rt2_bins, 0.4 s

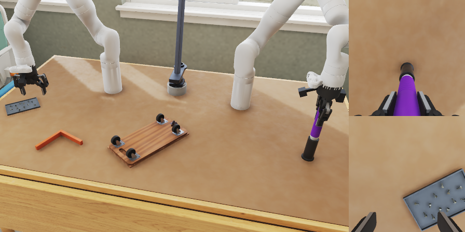R 306 -617 87, 0 0 -100, 25 -97 0, 85. L 383 610 191, 0 0 -100, -100 0 0, 37. Camera 1430 303 868, -80 -18 -57, -22 98 0

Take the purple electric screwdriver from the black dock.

0 127 78 128 129 129 115 0 128 128 128 128 128 128 175
